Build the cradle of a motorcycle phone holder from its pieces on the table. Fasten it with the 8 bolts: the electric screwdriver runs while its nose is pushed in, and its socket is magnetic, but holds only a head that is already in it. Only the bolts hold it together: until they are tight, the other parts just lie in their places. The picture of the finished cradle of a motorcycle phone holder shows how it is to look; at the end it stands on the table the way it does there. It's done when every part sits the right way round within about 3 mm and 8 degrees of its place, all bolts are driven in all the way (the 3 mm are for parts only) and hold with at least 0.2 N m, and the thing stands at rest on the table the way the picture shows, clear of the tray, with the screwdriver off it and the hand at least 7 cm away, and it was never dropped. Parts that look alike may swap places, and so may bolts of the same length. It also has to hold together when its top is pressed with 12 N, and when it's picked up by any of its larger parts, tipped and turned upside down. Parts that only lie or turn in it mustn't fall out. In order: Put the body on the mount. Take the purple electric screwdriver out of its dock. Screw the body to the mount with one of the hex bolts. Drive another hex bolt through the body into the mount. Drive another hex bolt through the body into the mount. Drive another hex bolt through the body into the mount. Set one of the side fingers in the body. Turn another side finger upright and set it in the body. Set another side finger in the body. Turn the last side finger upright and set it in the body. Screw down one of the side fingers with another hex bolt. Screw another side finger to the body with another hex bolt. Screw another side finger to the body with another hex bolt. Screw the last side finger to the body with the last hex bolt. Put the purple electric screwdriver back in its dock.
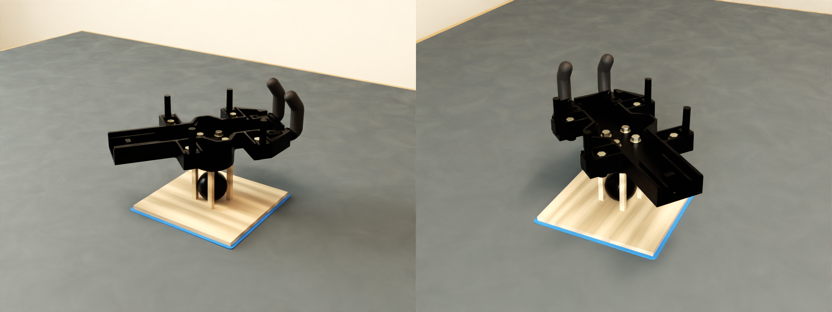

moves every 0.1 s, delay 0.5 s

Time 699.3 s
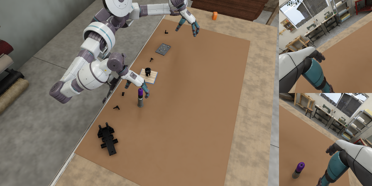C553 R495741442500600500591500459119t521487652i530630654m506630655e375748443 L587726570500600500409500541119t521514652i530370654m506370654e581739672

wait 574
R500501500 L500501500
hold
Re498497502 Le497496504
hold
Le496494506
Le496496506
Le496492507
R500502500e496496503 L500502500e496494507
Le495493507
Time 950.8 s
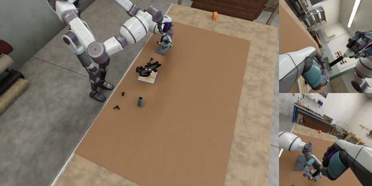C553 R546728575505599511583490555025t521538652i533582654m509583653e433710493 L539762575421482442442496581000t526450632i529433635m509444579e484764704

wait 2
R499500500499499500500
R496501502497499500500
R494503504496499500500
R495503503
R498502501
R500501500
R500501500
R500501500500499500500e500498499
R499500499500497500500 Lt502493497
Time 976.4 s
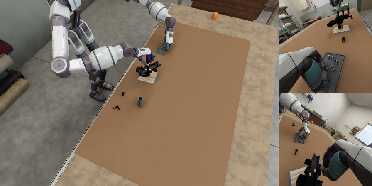C553 R515767532524597505589476540025t517537651i533581653m509584653e374726476 L561815625481598497478498597002t525458633i527426635m508445592e494740732

R500506499
Lt500496499i500504499m500500499
Lt501492497i501507497m500501496
Lt501490495i502510495
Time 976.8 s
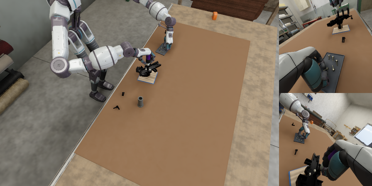C553 R515767532524597505589476540025t521537652i533582653m509584653e374726476 L561815625481598497478498597002t525458633i527425635m508445593e494740732

Lt501492496i501508496m500500496
Lt501495498i501505498m500500496
L501501500t501494498i501506498m500500496
Lm500500496
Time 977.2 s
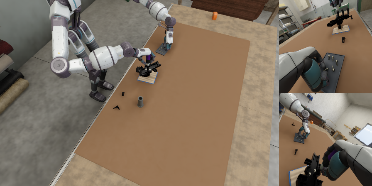C553 R515767532524597505589476539025t521537652i533582653m509584653e374726476 L561815625481598497478498598000t524456633i527427635m508445592e494740732

Lt501493497i501507497m500500496
L500501500i501507497m500500496
Lt500493497m500500497
Rt505523493 Lm500499497
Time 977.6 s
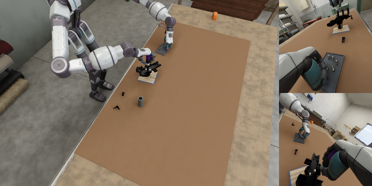C553 R515767532524597505589476539025t521537652i533582653m509584653e374726476 L561815625481598497478498598000t525452631i528431634m508446586e494740732

L500500500
L500498500t501493497m500499499
L501494500
L501489499e503492504
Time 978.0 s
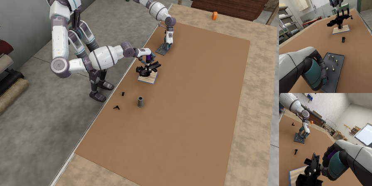C553 R515767532524597505589476539025t521538652i533582653m509584653e374726476 L561815625481598497478498598000t525451631i528432634m508446581e494740732

L501489499
L500494500
hold
hold
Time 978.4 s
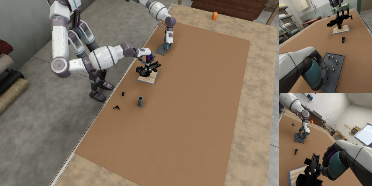C553 R515767532524597505589476539025t521538652i533582653m509584653e374726476 L561814625481598497478498598000t524451632i528432634m508445579e493740732

hold
hold
hold
hold
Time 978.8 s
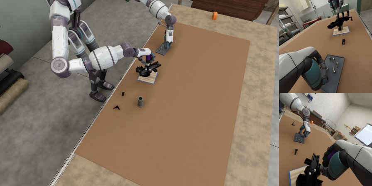C553 R515767532524597505589476539025t522538652i533583653m509584653e374726476 L561811625481598498478498598000t524451632i528432634m508445579e494737734

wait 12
R500505500
R500502500
R501498500
R501495500
R500492500
R500488500t503523492
R500484500i498489497
R499487500
R499494500
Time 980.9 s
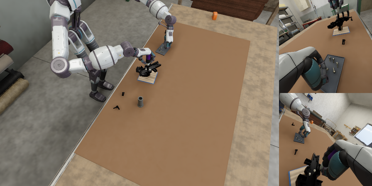C553 R515766532524597504589477539025t522538652i533583653m509584653e374726476 L561811625481598497478498598000t524451632i528432634m508445579e494737734

R500498500
hold
hold
L500500500
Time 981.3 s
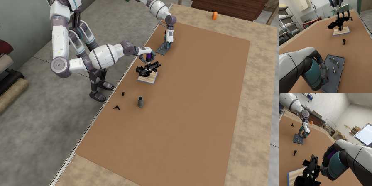C553 R515762532524597504589477539025t522538652i533583654m509583653e375725475 L561810624481598497478498598000t524451632i528432634m508445579e495737734

hold
hold
hold
hold
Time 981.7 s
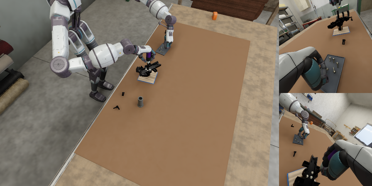C553 R515761532523597504589477539025t522538652i533583654m509583653e375724475 L561811624481598497478498598000t524451632i528432634m508445579e494737734

hold
hold
hold
Rt502523492
hold
hold
Lt502494497
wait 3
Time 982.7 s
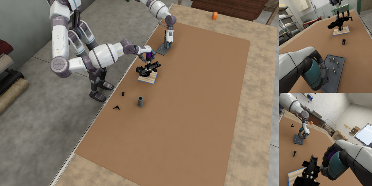C553 R515761532523597505589477539025t522538652i533583654m509583653e375724475 L561811624481598497478498598000t524451632i528432634m508445579e495737734

hold
hold
hold
hold
hold
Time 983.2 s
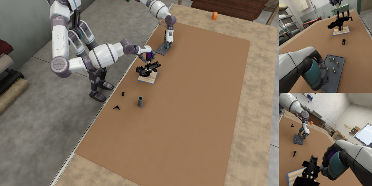C553 R515761532523597505589477539025t522538652i533583654m509583653e375724475 L561811624481598497478498598000t525451632i528432634m508445579e494737734

hold
Rt502522492
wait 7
Rt501523493 Li501507496
hold
hold
hold
hold
hold
hold
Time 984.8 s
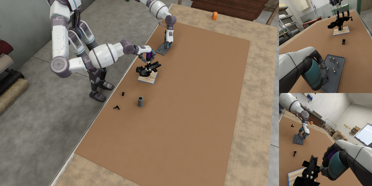C553 R515761532523597505589477539025t522537652i533583654m509583653e375724475 L561811624481598497478498598000t525451632i528432634m508445579e494737733

hold
hold
hold
hold
Rt503523492
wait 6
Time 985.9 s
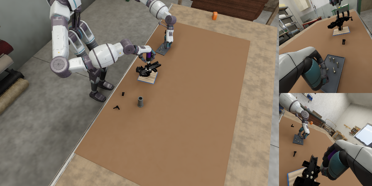C553 R515761532523597505589477539025t521538652i533583654m509583653e375724475 L561811624481598497478498598000t525451632i528432634m508445579e494737733

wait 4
Lt501493497i502508495
hold
hold
hold
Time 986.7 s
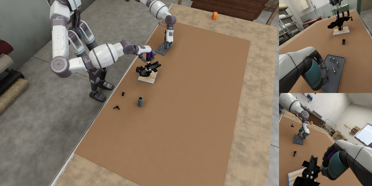C553 R515761532523597505589477539025t521538652i533583654m509583653e375724475 L561811624481598497478498598000t525451632i528432634m508445579e494737733

R501496502 L500498500499500502500
R502491504 L501494500498500505500
R505483508501500501500 L502489500497499511500i501509495
R509476511501500502500 L502484498496498517500
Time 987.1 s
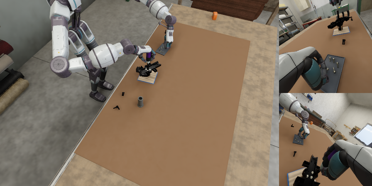C553 R515761532523597505589477539025t521538652i533583654m509583653e375724475 L561811624481598497478498598000t525451632i528432634m508445579e494737733

R513470516501500503500 L501480493494498523500
R517465520500500503500 L498478487492498528500t501493497
R519464524500500503500 L494478481492498530500
R521465526501500503500 L493477476492498530500
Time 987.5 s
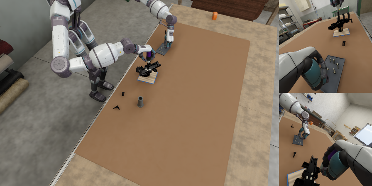C553 R515759533523597505589477539025t521538652i533583654m509583653e376724475 L561809624477597496478499598000t525451632i528432634m508445579e495737733

R521469529e542493509 L490478471492498531500
R522472532501500502500 L488479468492498531500
R523474535501500503500 L486480465492497529500
R524474536501500503500m500488496 L484481464492496527500e496514472
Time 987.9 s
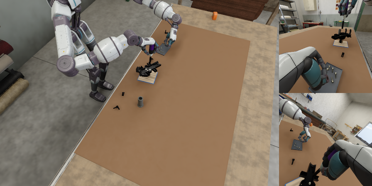C553 R521747540520598506590480539025t521538652i533583654m509583653e386723476 L559800620446583486475501597000t525451632i528433635m508445579e498739724

R525474536501500502500 L482483463492494524500
R525476534500500502500 L480483462493492521500
R522481531500500502500 L479482461493491518500
R519488527501500502500 L479480460493490516500e481521500
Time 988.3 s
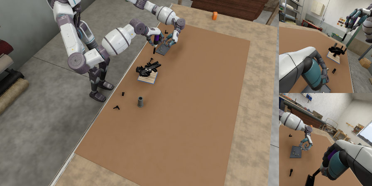C553 R528736551516598507590482539025t521538652i533583654m509583653e403721480 L555791610420555476472501596000t525451632i528433635m508445579e502743708

R514497519501500502500 L482479464494488515500
R509503511501500502500 L485477472494488515500
R504507505 L489476482495489514500
R502508503 L493475490495490513500
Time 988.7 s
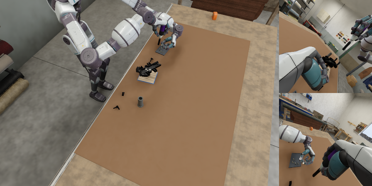C553 R540725567511599508591487539025t521538652i533583654m509584654e422717488 L546781592409519464463500593000t525451632i528433634m508445579e498750700

R501505501500501500500 L496479496496492510500
R500502500 L498487499497494507500
R500500500500500500500 L500492500498497504500
hold
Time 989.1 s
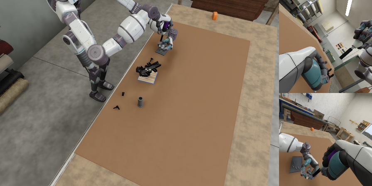C553 R545724574508599509592489539025t521538652i533583654m509584654e432716494 L541772579413499451451500587000t525451632i528433634m508445579e491758700

hold
hold
Ri499490497
R499498500
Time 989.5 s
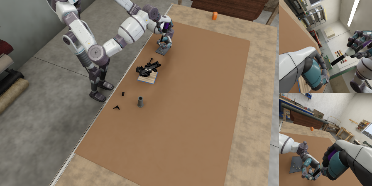C553 R545727574507599509592490538025t521538652i533583654m509584654e432717495 L539763576420483442442496581000t525451632i528433634m508445579e485763704

hold
hold
hold
hold
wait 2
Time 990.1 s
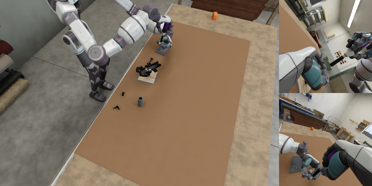C553 R545727574507599510592489538025t521538652i533583654m509584654e432717495 L539762576420482442442496581000t525451632i528433634m508445579e484763705

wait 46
Rt503523492
hold
hold
hold
hold
hold
hold
hold
hold
hold
hold
hold
hold
hold
hold
hold
hold
hold
R500499500500501501500
R500500500499504501500
R500500500499507501500
R500501500498509500500
R500500500498508500500e502496500
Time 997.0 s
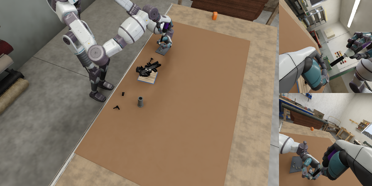C553 R545727574507599510592489538025t522538652i533583654m509583654e432717495 L539762576420482442442496581000t525451632i528433634m508445579e484763705

hold
R500498500
hold
hold
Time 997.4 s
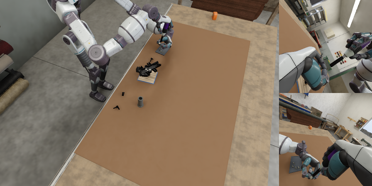C553 R545728574506599508594491532025t522538652i533583654m509583654e433717495 L539762576420482442442496581000t525451632i528433634m508445579e484763705

hold
Rm500487495
R499499500500501500500t502523492
hold
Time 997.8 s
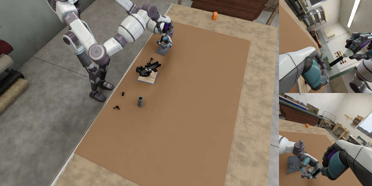C553 R545728574507600506596492527025t522538652i533583654m509583654e433716495 L539762576420482442442496581000t525451632i528433634m508445579e484763705

R500499500500500500500m499488495
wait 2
R498499500
R493501498503499498500
R489503495506498496500
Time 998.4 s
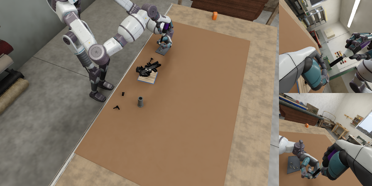C553 R545728574507600506596492526025t522538652i533583654m510583654e433716495 L539762576420482442442496581000t525451632i528433634m508445579e484763705

R492504495 L499499500
R497502499
R500502502
R500503502
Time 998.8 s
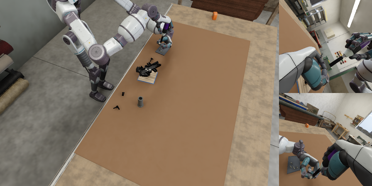C553 R545728574507600506596492526025t522538652i533583654m509583653e433716495 L539762576420482442442496581000t525451632i528433634m508445579e484763705

R500502501500501500500
R499500500500502500500
R496499501499503499500
R494499502498505497500
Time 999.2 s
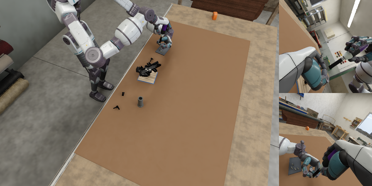C553 R543729573510599512595487528025t522538652i533583654m509583653e428720493 L539762575420482442442496581000t525451632i528433634m508445579e484763705

R492500504497506494500
R490500505496507492500
R488500505496507490500
R489500504496507490500
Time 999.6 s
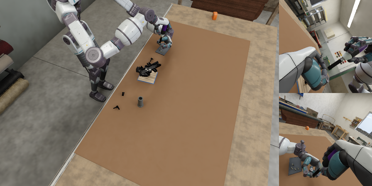C553 R543730573510599512596487526025t522538652i533583654m509583653e428720493 L539762576420482442442496581000t525451632i528433634m508445579e484763705

hold
R498499501499501498500
hold
Ri498490498
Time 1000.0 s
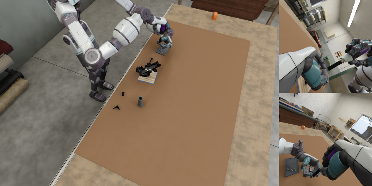C553 R541731574517598508596482520025t522538652i533583654m509583653e425723493 L539762576420482442442496581000t525451632i528433635m508445579e484763705

hold
hold
L499501500t500495498i501506496
Lt500499499i500502499
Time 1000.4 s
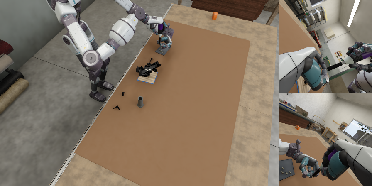C553 R538731575527596502595473514025t522538652i533583653m509583653e422726492 L539762576420482442442496581000t525451632i528433635m508445579e484763705

Rm500488495 Lt500501500i500499500
Ri498490497
Lt500501500i500499500
Lt500502500i500499500
Lt500502500i500497500
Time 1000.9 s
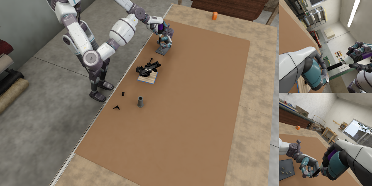C553 R538731575527596502595473514025t522538652i533583654m509583653e422726492 L539762576420482442442496581000t525451632i528433635m508445579e484763705

hold
L500500500t500501500
L500501500t500504500i499496500m500501506
L500503500t500504501m500502509
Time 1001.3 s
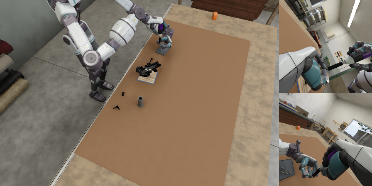C553 R538731575527596502595473514025t522538652i533583654m509583653e422726492 L539762576420482442442496581000t525452632i528432635m508445579e484763705

L500506500i499497501m500502509
Rt501523492 L500509500m500500507e500500499
L500511500m500500503
L501510500m500499503
